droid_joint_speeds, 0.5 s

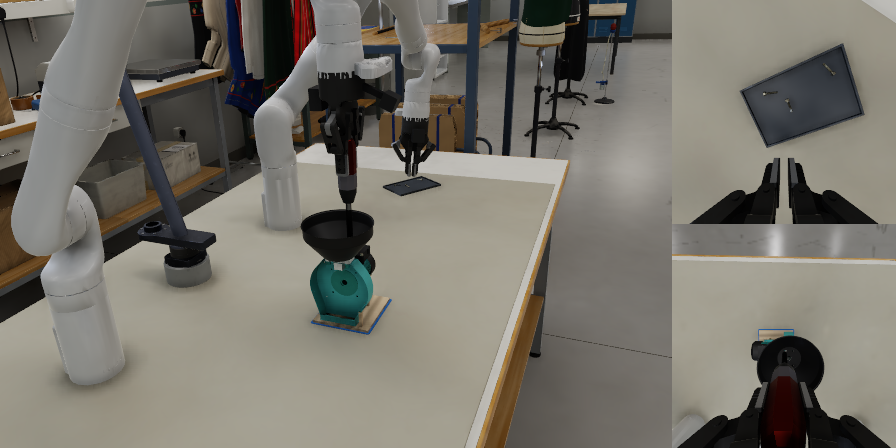R joints 7 30 -53 76 23 85 -57, 424 -39 322, 0 1 -100, 2 -100 -1, 30. L joints -20 43 51 107 -39 57 -32, 311 643 82, -5 -11 -99, 85 52 -10, 8. Camera 821 -890 605, -41 82 -39, 90 42 -6

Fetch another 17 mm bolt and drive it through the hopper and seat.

[0.00, 0.00, 0.00, 0.00, 0.00, 0.00, 0.00, 1.00, -0.12, 0.09, 0.08, 0.12, -0.34, -0.23, -0.22, 0.89]
